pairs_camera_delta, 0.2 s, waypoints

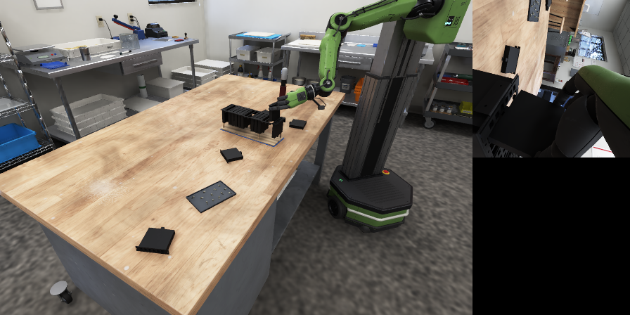R 175 -226 1160, -77 9 63, -56 38 -74, 50, tips 16 1 125, 14 86 126, 6 45 63, -10 43 55. Base. Camera 606, 0 -84 -54

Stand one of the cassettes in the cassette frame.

position x=-1 y=-2 z=+1 grip=-15 thumb thumb_x=+1 thumb_y=+29 thumb_z=-1 index index_x=+3 index_y=-28 index_z=-3 middle middle_x=+0 middle_y=+0 middle_z=+0 ring ring_x=+0 ring_y=-1 ring_z=+1 | base forward=+0 left=+0 turn_left=+0.0
